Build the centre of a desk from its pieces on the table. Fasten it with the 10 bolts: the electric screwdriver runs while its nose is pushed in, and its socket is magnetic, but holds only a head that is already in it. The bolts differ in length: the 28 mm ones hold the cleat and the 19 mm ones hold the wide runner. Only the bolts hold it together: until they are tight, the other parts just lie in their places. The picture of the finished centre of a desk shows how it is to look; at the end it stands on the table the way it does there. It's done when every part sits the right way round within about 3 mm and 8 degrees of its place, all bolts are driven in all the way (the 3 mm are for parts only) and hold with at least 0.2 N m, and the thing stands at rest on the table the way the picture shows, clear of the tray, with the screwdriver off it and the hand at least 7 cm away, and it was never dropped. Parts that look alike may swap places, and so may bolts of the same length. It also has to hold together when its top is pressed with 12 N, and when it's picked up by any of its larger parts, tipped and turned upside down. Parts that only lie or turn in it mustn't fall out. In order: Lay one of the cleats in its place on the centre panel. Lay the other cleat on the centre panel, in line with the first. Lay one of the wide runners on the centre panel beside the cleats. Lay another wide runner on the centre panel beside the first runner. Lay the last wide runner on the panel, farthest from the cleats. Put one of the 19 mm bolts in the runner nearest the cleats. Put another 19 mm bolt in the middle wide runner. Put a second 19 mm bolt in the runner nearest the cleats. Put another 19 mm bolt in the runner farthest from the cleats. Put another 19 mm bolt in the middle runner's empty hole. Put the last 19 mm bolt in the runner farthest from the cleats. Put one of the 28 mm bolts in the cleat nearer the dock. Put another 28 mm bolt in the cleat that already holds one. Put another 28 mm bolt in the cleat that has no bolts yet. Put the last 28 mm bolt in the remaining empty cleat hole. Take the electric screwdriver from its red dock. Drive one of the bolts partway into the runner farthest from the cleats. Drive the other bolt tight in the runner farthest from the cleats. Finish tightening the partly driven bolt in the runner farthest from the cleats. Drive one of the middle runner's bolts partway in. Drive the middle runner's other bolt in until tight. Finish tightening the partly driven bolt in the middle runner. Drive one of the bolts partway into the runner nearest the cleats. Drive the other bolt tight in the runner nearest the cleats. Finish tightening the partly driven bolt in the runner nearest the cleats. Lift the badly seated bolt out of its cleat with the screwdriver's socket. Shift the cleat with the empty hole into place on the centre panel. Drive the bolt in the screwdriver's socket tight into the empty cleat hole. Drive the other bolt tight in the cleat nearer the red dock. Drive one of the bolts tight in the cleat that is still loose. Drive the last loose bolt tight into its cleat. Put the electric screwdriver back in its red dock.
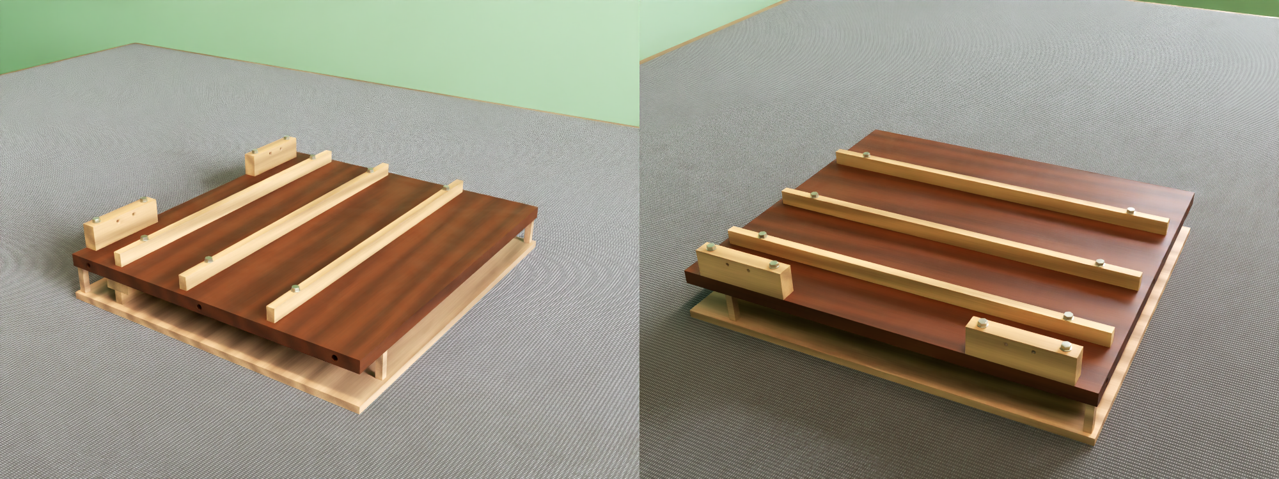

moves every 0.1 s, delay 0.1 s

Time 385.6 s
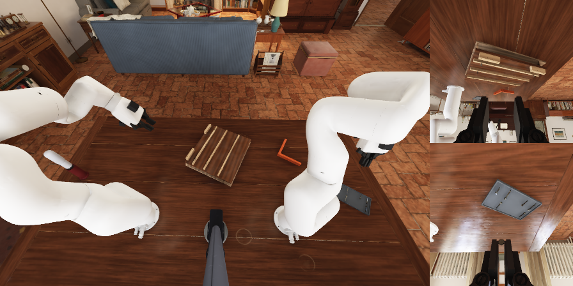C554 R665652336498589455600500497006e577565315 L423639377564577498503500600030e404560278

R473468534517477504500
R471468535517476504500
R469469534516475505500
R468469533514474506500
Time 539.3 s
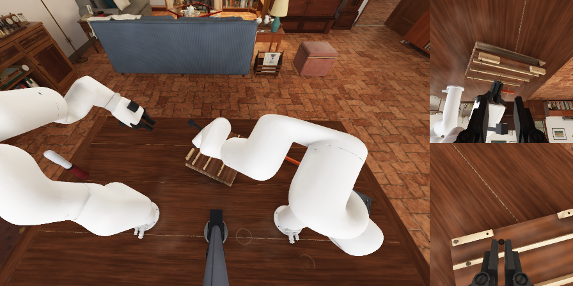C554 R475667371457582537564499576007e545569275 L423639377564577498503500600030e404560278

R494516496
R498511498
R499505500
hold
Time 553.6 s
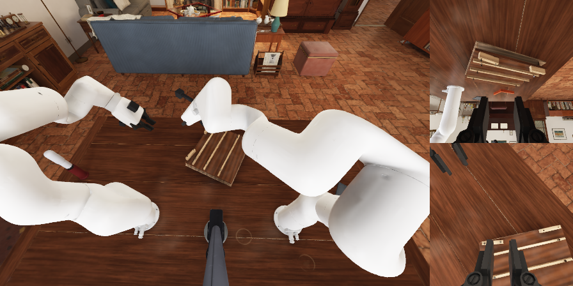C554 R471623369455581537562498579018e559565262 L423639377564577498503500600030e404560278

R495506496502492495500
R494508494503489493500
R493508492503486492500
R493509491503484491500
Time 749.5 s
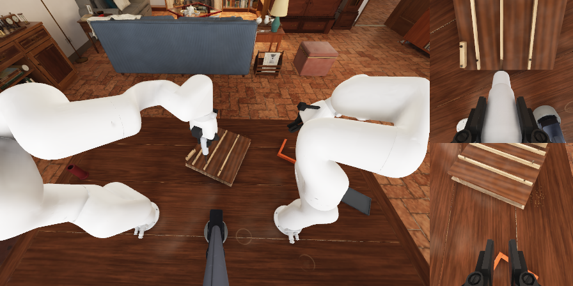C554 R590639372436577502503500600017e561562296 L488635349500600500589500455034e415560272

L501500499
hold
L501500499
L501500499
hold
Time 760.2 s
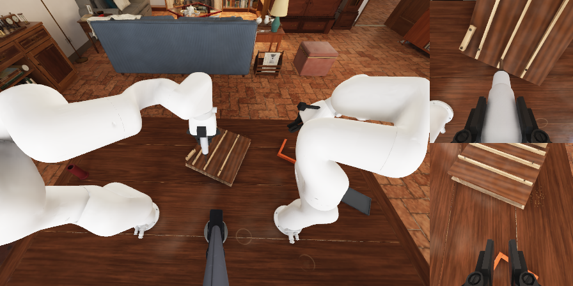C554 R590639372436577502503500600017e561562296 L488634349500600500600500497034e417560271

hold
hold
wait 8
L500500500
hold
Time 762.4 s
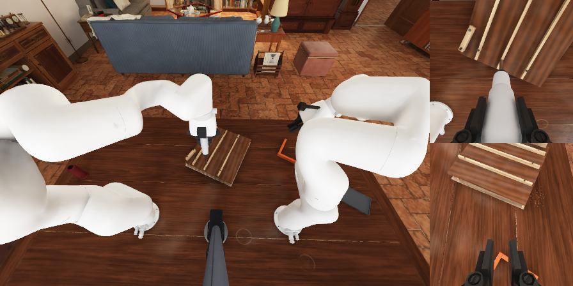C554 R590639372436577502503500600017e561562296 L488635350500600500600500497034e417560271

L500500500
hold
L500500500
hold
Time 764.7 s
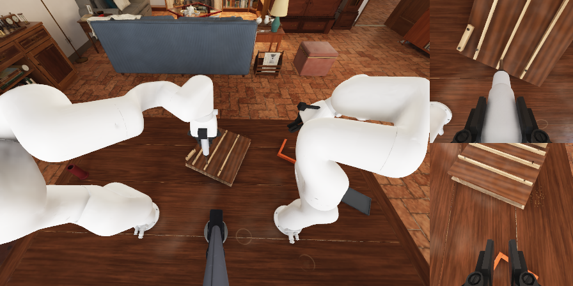C554 R590639372436577502503500600017e561562296 L489636349500600500600500497034e417560271

hold
hold
hold
hold
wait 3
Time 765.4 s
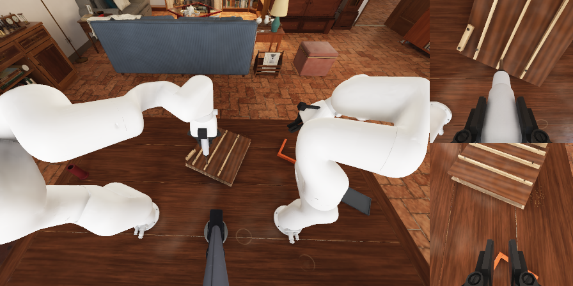C554 R590639372436577502503500600017e561562296 L489636349500600500600500497034e417560271

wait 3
L499500501
L498500501
L498500502
L498499502
L499499501
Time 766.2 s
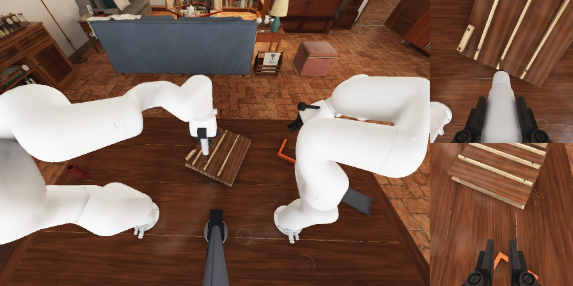C554 R590639372436577502503500600017e561562296 L488636349501600499600499497034e417560271

L500499499
hold
L501499499
L501500500
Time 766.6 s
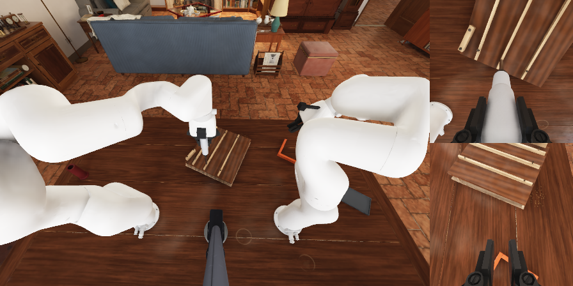C554 R590639372436577502503500600017e561562296 L488636349500600500600500497034e417560271

hold
L501500501
hold
L500500501
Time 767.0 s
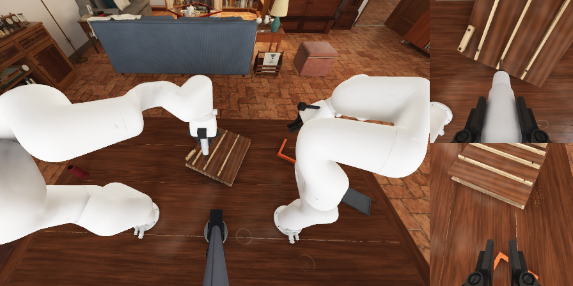C554 R590639372436577502503500600017e561562296 L489636349500600500600500497034e417560271

hold
L499499500
hold
hold
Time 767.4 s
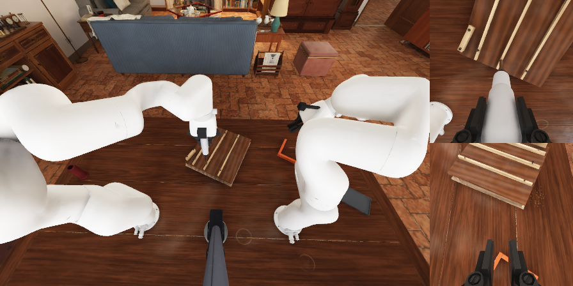C554 R590639372436577502503500600017e561562296 L488636350500600499600499497034e417560271

hold
hold
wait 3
L500501500
L500502500
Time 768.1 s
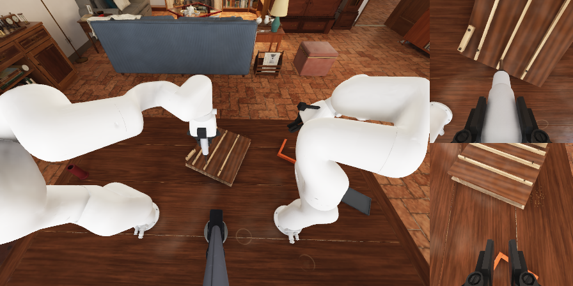C554 R590639372436577502503500600017e561562296 L488636350501600499600499497034e417560271

L499504499
L499504499
hold
L499504500
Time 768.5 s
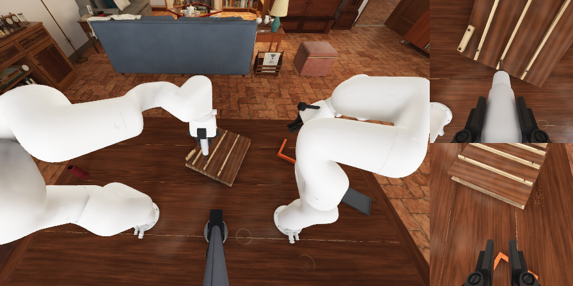C554 R590639372436577502503500600017e561562296 L488636350501600499600499497034e417560271

hold
L499504499
L499504499
hold
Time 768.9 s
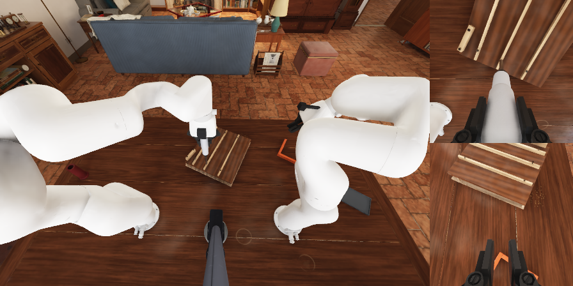C554 R590639372436577502503500600017e561562296 L488636350501600499600499497034e417560271

L499505499
hold
hold
hold
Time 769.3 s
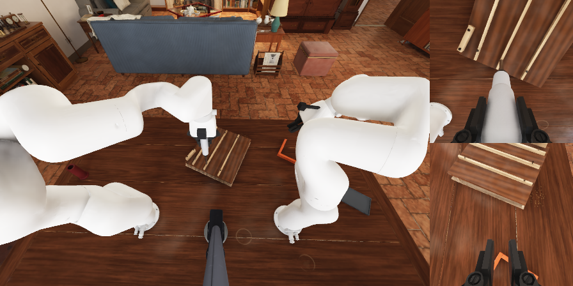C554 R590639372436577502503500600017e561562296 L488637349501600500600499497034e417560271

hold
L499505500
hold
hold
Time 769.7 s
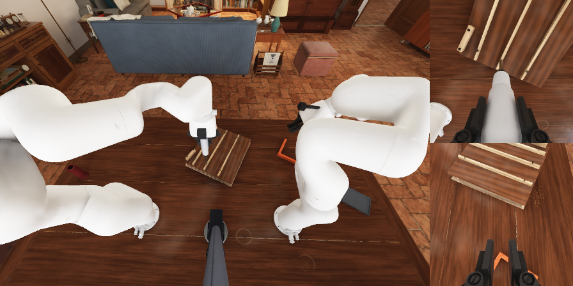C554 R590639372436577502503500600017e561562296 L488637350501600499600499497034e417560271

hold
L499505499
hold
hold
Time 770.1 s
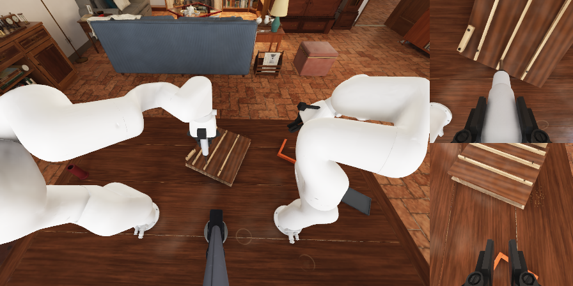C554 R590639372436577502503500600017e561562296 L488637350501600499600499497034e417560271

hold
hold
hold
hold
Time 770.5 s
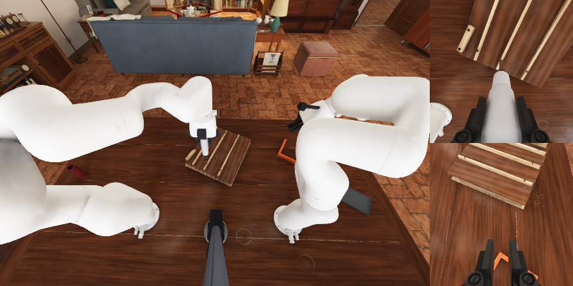C554 R590639372436577502503500600017e561562296 L488637350501600499600499497034e417560271

hold
hold
hold
hold
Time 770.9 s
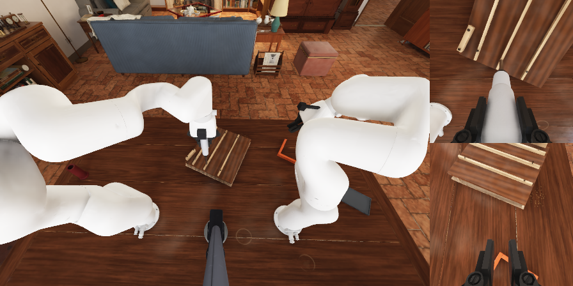C554 R590639372436577502503500600017e561562296 L488637350501600499600499497034e417560271

hold
hold
hold
hold
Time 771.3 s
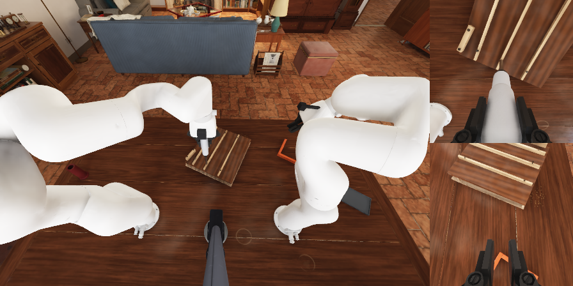C554 R590639372436577502503500600017e561562296 L488637350501600500600499497034e417560271

hold
hold
hold
hold
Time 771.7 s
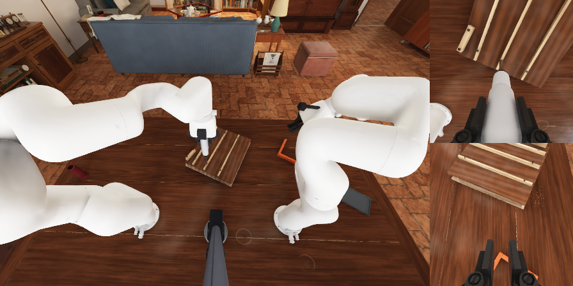C554 R590639372436577502503500600017e561562296 L488637350501600500600499497034e417560271

hold
hold
hold
hold
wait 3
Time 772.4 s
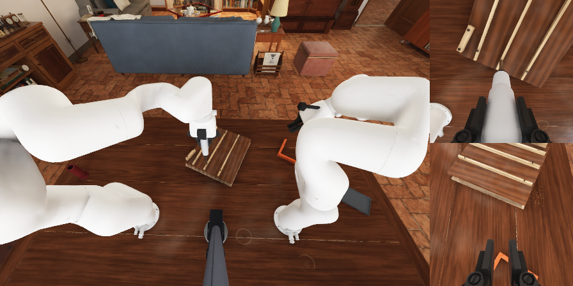C554 R590639372436577502503500600017e561562296 L488637349501600500600499497034e417560271

hold
hold
hold
hold
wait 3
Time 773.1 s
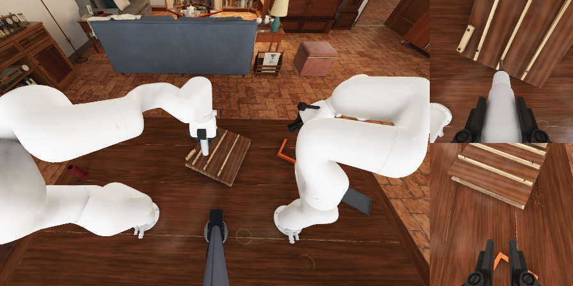C554 R590639372436577502503500600017e561562296 L488637349501600500600499497034e417560271

hold
hold
hold
hold
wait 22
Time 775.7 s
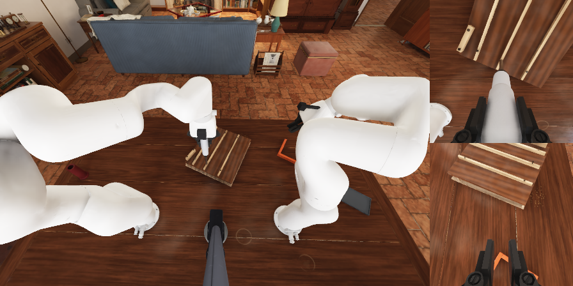C554 R590639372436577502503500600017e561562296 L488637349501600500600499497034e417560271

hold
hold
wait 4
L499503499500499500500
L500502500500496500500
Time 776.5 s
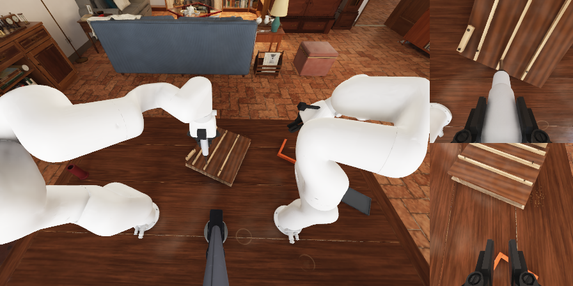C554 R590639372436577502503500600017e561562296 L488637349501600500600499497034e417560271

L500501500500493501500
L500500500
L499499500500498500500
L500497500
